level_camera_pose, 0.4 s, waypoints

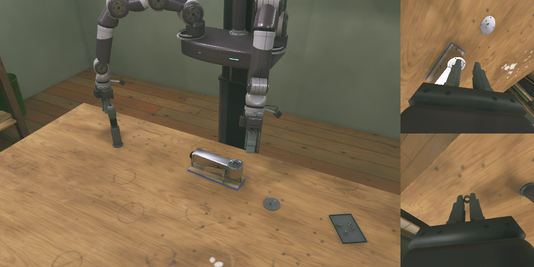R -465 777 1354, -7 100 -2, 62 3 -79, 16. L 170 698 929, -9 94 -32, 1 -32 -95, 29. Base. Camera 861, -1 56 83, 100 1 0
R384694589493600498562503421016 L543675482491594468501468405029 B500500500

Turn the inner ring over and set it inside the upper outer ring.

R391691583480598492563507423000 L536673486481587454504454411029
